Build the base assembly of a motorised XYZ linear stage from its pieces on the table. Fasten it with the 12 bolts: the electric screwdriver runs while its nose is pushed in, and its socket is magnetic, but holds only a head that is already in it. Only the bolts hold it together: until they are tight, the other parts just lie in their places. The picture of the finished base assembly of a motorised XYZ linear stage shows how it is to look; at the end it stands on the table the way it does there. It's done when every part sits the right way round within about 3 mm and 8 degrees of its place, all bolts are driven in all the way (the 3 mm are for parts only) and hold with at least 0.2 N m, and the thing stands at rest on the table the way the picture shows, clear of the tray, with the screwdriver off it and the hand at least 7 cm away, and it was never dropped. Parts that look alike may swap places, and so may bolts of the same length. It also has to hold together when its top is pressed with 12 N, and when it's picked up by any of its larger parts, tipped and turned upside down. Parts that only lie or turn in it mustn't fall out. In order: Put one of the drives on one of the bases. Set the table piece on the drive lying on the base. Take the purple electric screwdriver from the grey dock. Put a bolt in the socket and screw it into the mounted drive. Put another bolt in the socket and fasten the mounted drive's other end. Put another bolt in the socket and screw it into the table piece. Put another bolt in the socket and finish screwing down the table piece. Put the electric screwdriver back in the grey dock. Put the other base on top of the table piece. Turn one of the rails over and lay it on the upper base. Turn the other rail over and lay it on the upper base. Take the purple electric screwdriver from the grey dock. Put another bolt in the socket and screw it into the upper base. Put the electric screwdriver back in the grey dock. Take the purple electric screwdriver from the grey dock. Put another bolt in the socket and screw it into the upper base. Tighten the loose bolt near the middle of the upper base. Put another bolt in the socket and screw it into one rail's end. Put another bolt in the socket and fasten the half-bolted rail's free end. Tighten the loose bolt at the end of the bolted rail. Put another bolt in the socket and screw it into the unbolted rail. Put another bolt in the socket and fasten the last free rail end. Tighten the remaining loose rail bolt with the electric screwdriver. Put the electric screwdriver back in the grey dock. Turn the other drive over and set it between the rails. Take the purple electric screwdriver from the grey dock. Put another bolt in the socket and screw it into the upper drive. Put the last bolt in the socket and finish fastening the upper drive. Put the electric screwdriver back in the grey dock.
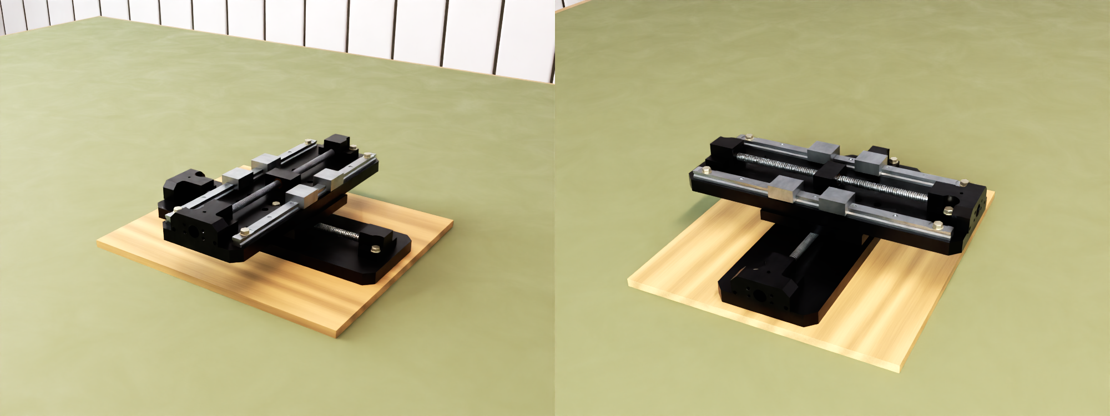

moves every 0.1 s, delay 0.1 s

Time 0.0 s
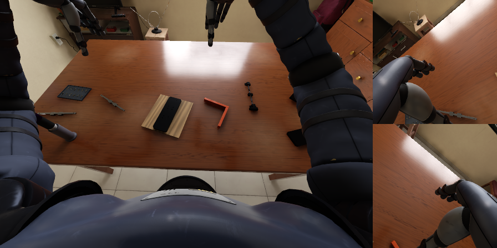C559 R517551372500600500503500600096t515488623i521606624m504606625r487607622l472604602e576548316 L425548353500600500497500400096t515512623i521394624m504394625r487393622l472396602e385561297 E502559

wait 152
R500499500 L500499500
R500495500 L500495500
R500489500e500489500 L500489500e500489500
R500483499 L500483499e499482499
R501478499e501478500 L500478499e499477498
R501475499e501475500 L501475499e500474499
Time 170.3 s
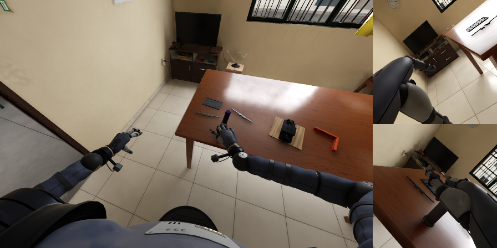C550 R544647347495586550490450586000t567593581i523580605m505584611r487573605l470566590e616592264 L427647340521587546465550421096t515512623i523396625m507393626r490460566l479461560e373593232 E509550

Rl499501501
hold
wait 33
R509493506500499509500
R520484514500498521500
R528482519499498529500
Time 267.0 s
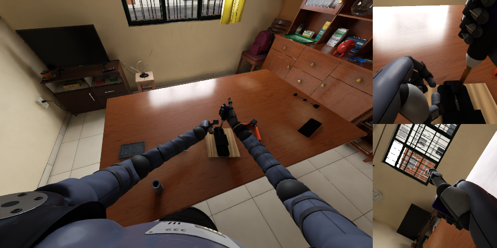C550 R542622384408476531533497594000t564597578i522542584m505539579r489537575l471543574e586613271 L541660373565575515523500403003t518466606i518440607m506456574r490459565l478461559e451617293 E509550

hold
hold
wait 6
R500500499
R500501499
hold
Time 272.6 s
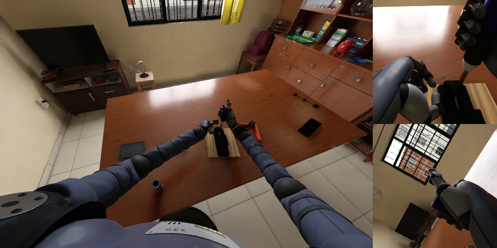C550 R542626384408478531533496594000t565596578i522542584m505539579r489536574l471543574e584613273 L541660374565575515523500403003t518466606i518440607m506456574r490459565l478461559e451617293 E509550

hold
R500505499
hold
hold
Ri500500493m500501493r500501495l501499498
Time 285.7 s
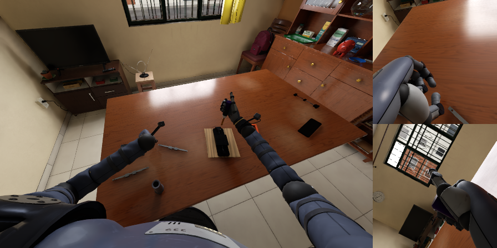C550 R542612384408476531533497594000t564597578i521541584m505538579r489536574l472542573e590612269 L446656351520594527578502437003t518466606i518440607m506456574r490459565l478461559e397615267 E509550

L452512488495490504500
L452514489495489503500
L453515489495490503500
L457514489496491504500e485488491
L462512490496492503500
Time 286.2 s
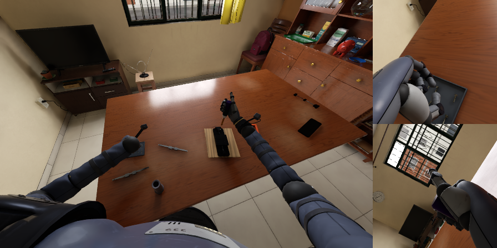C550 R542612384408476531533497594000t564597578i521541584m505538579r489536574l472542573e590612269 L420663344509597522588502452003t518466606i518440607m506456574r490459565l478461559e387609260 E509550

L473509493497494502500
L483505496498497502500
L492502498
hold
hold
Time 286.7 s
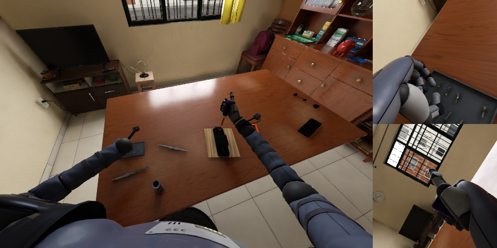C550 R542612384408476531533497594000t564597578i521541584m505538579r489536574l472542573e590612269 L409666342505598519591504458003t518466606i518440607m506456574r490459565l478461559e383605258 E509550

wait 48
L501504503
L503510507
L504513509
L503512507500501500500
L501510504
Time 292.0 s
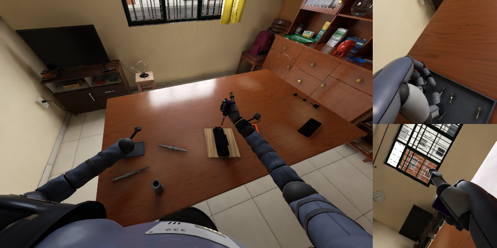C550 R542612384408476531533497594000t564597578i521541584m505538579r489536574l472542573e590612269 L410670344505598519591504458003t518466606i518440607m506456574r490459565l478461559e385608259 E509550

L500508501
L500506499
hold
hold
hold
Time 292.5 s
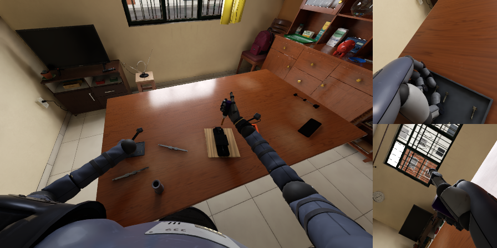C550 R542612384408476531533497594000t564597578i521541584m505538579r489536574l472542573e590612269 L410673345505598519590504457003t518466606i518440607m506456574r490459565l478461559e387609259 E509550

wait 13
L500500500
L500502500
L499503500
L499504500t500500501
Lt500499501
Lt500498500i500502499
Lt500496499i500504498m500500497r500500497l501500498
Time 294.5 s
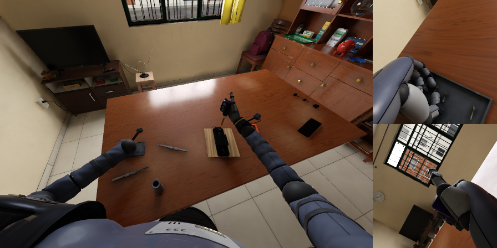C550 R542612384408476531533497594000t564597578i521541584m505538579r489536574l472542573e589612270 L410674346505598519590504457002t518465605i518440607m506456574r490459565l478461559e387609260 E509550

Lt501495499i501505498
Lm500500497r500500497l501499497
Li500503499m500500497r500500497
Lt500498500i500502500m501500497l501500498
Li500502500m501500497r500500497l500500498
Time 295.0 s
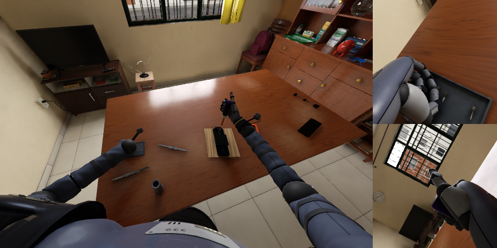C550 R542612384408476531533497594000t564597578i521541584m505538579r489536574l472542573e590612269 L410674345505598519590504457000t519460603i519445605m506456570r490459562l479460556e387609260 E509550

Lt499498500i500502500m500500497l500500498
L499503499t500497500i501503500m500500497r500499497l500500498
Lt500498500m500500497l500499498
Lm500500497r500499498l500499498
Lm500499498
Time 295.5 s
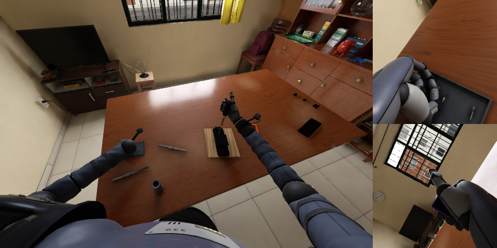C550 R542612384408476531533497594000t564597578i521541584m505538579r489536574l472542573e590612270 L410674346505598519590504457000t519460604i520446606m507456565r490459558l479460553e387610260 E509550

Lt500497499r499499499l500499499
Li500503498r499499499l500499499
Lt500496499i500504498
Lr500499499
hold
hold
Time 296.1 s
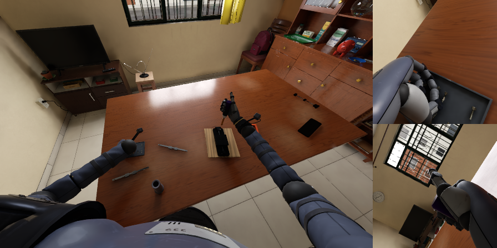C550 R542612384408476531533497594000t564597578i521541584m505538579r489536574l472542573e590612269 L410674346505598519590504457000t518460604i519446606m507455563r490458556l478458551e387610260 E509550

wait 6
Le560552460
hold
L493503493
L496500495
L498496500
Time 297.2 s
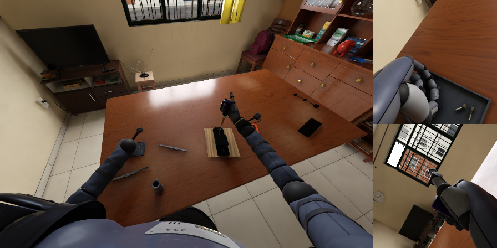C550 R542612384408476531533497594000t564597578i521541584m505538579r489536574l472542573e589612270 L410674346505598519590503457000t518459605i519446606m507455563r490457556l478458551e401622250 E509550

L498492500
L500490500
L501492499
L500495499
L499498500
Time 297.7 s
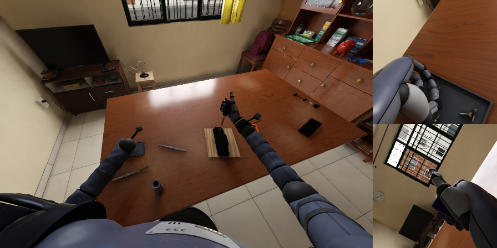C550 R542612384408476531533497594000t564597578i521541584m505538579r489536574l472542573e590612269 L410670345505598519590504458000t518459605i519446607m507455563r490457556l478458551e401622249 E509550

hold
hold
hold
hold
hold
hold
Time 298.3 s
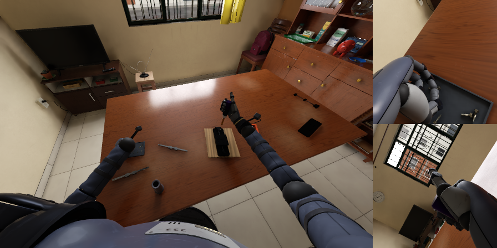C550 R542612384408476531533497594000t564597578i521541584m505538579r489536574l472542573e590612269 L410670345505598519590504457000t518459605i519446607m507455563r490457556l478458551e401622249 E509550

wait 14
R499499498 L500496500
R498499496501498500500 L501493500
R496499493501497500500 L502491499499501499500
R493499490502496499500 L504491498498503498500
R490499486503494499500 L505491497497505498500
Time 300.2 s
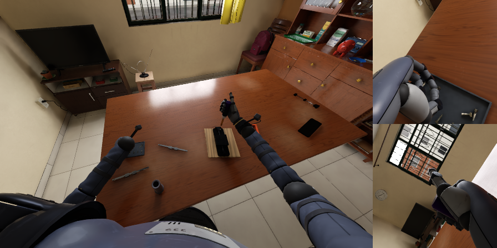C550 R541612382407475528530496595000t564597578i521541584m505538579r489536574l472542573e590613269 L411667345506598518590502456000t518459605i519446607m507455563r490457556l478458551e401621250 E509550

R489499484503493499500 L507492496496507498500
R489498483503493500500 L508492496496507497500
R488498483504493500500 L508490496495508497500
R488498483504493500500 L509490496495509497500
R488498483504493499500 L510490496495509496500
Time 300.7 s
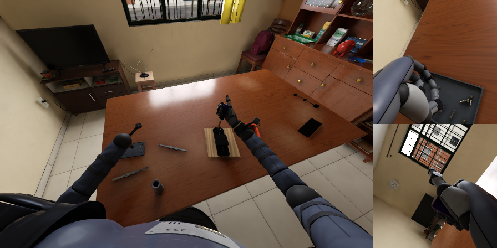C550 R535612373405474515518489598000t564597578i521541584m505538579r489536574l472542573e592613266 L415662343512599509583495445000t518459605i519446607m507455563r490457556l478458551e398619250 E509550

R488498483503493499500 L510490495495508496500
R488499483503492500500 L510490495496508496500e491493503
R487498483504492500500 L510492496496508495500
R487497484504493500500 L509493496496508495500t501496498
R487497484504493500500 L510494496496508494500
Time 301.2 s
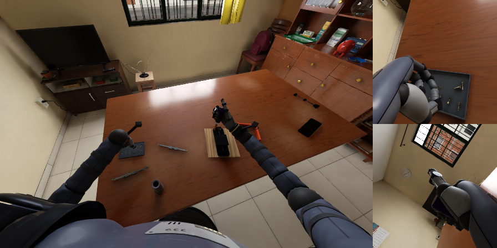C550 R529611364404474502506484598000t564597578i521541584m505538579r489536574l472542573e593614265 L420658340520598500574485435000t518459605i519446607m507455563r490457556l478458551e393616252 E509550

R488499484504493500500 L510495495497508494500
R488499484503493500500 L510495495497508494500
R488498484503493501500 L510496496497507493500
R488498484504492501500 L510497496498507493500
R487498484504492500500 L510497495498507493500
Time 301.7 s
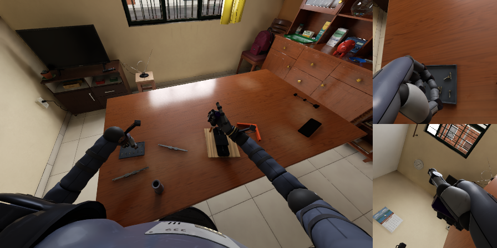C550 R522610355405473488494478597000t564597578i521541584m505538579r489536574l472542573e592614264 L426655338530595490562473426000t519459605i519446607m507455563r490457556l478458551e391615252 E509550

R488498484504493500500 L509498495498507492500
R488498483504493501500 L509498495498507492500
R487499483503493501500 L509498495499506492500
R487499484503493501500 L510499496499506492500
R488499484504493501500 L510500496499506492500
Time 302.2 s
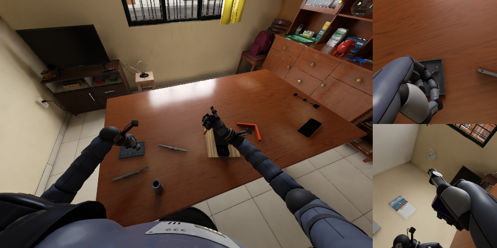C550 R515610344408472472481471594000t564597578i521541584m505538579r489536574l472542573e591615264 L432654335542589482546462420000t519459605i519446607m507455563r490457556l478458551e390614250 E509550

R488499483504493501500 L510500496499506492500
R487498483503493501500 L510499495500506492500
R487497483503493501500 L509499495500506491500
R487498483504492501500 L509500495500506491500
R487499483504492502500 L509501495500506491500
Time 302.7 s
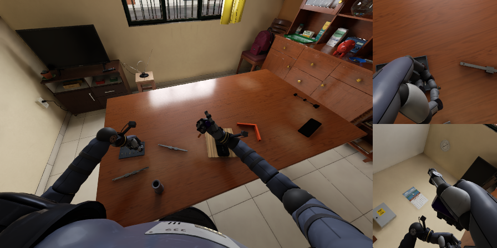C550 R509609335413472459470465589000t564597578i521541584m505538579r489536574l472542573e589616264 L438654332553581476530456416000t519459605i519446607m507455563r490457556l478458551e390614248 E509550

R488499484503493502500 L510502495501505491500
R487499483503493501500 L509501495501505492500
R487498483503493502500 L509500495501506492500
R487497484504493502500 L508500495502506491500
R487498484504493502500 L508501495502505491500
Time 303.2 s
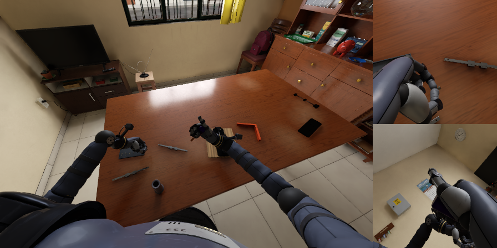C550 R503609326420471447461459582000t564597578i521541584m505538579r489536574l472542573e586617265 L443654330561574472515454413000t519459605i519446607m507455563r490457556l478458551e391614246 E509550

R487497484503493502500 L509501496502505492500
R487497483503493502500e490504500 L509501496502506492500
R487498483503493502500 L509501495502506492500
R487498483503493502500 L509502495502506492500
R488498483503493502500 L509502496502505492500
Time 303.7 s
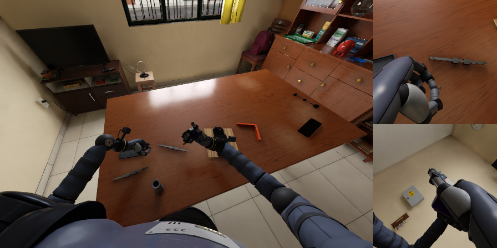C550 R495608316430471435451453574000t564597578i521541584m505538579r489536574l472542573e582619266 L448654327569564467497456410000t519459605i519446607m507455563r490457556l478458551e392616244 E509550

R488498483503493502500 L509501496503505492500
R487499483503493502500 L509500495503506492500
R487498483503493503500 L509501495503506492500
R487498484503493503500 L510501496503506492500
R487498483503493503500 L510501496504506492500
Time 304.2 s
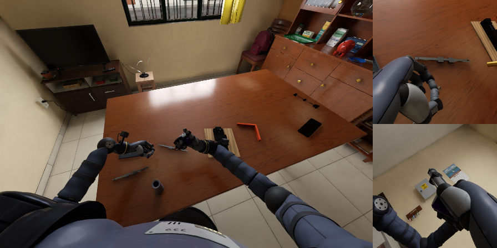C550 R489607307441471425445447565000t564597578i521541584m505538579r489536574l472542573e577620267 L454655325574555462482463409000t519459605i519446607m507455563r490457556l478458551e395618243 E509550

R487498483502493502500 L509500496504507493500
R488498483502493502500 L508500496504507493500
R489499484503493502500 L508500496504506493500
R491502488503495502500 L509500496504506494500
R494505492502497502500 L510499496504507494500
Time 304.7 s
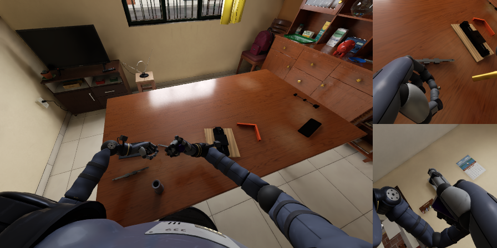C550 R484607298451471418440443556000t564597578i521541584m505538579r489536574l472542573e572621268 L458655323576549458468472410000t519459605i519446607m507455563r490457556l478458551e399620243 E509550

R497508496 L509499496505507494500
R499508499 L509500497505507494500
R500507500 L509499497505506494500
R500505500 L509499496505506494500
R500504499 L508499496504506494500
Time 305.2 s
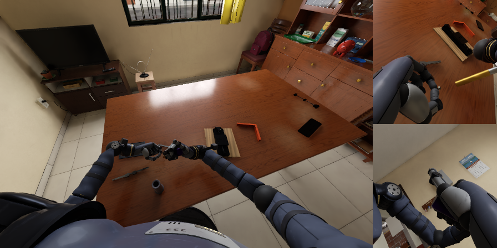C550 R482611296454471416440441554000t564597578i521541584m505538579r489536574l472542573e568621268 L463654321576544452453485413000t519459605i519446607m507455563r490457556l478458551e402623245 E509550

L508498497504506495500
L506499497504505496500
L505500497503504496500
L503500498501503497500
L502499499501502499500
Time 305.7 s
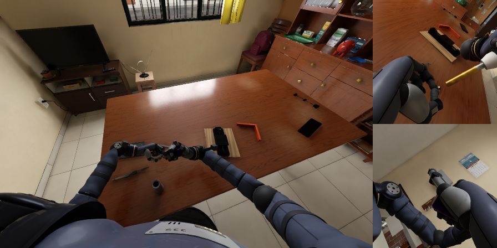C550 R482612296454471416440441554000t564597578i521541584m505538579r489536574l472542573e568621268 L466654319575541448445495417000t519459605i519446607m507455563r490457556l478458551e406624247 E509550

R500500500
hold
L500500500
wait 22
L500500500501499499500
L500500499502497499500
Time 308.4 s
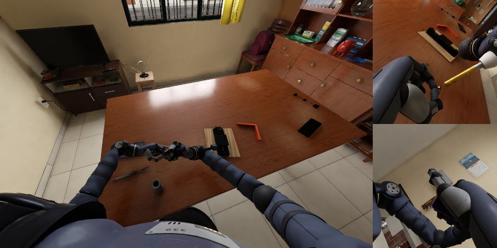C550 R482612296454471416440441554000t564597578i521541584m505538579r489536574l472542573e568621268 L467654319574541447443496418000t519459605i519446607m507455563r490457556l478458551e406624248 E509550

L500500499503495498500
L500499498504494498500
L500499498504492497500
L500500499505491497500
L500501499506490497500
